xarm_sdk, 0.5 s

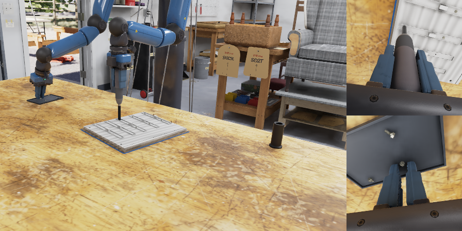R 472 -369 782, -4 -34 -94, 99 -12 1, 12. L 467 162 930, 0 0 -100, 13 99 0, 31. Base. Camera 1426 1058 1244, -79 -52 -32, -56 83 5
right.set_servo_cartesian([471.9, -368.8, 781.6, 179.7, 20.0, 82.8])
right.set_gripper_position(111)
left.set_servo_cartesian([466.5, 161.8, 929.8, 179.8, 0.0, 172.4])
left.set_gripper_position(284)
base.move(0.0, 0.0, 0.0)

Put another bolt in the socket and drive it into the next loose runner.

right.set_servo_cartesian([469.9, -369.7, 791.5, 178.9, 18.1, 72.6])
right.set_gripper_position(84)
left.set_servo_cartesian([466.1, 162.1, 936.9, 179.9, 0.0, 172.4])
left.set_gripper_position(1)
base.move(0.0, -0.1, 0.0)
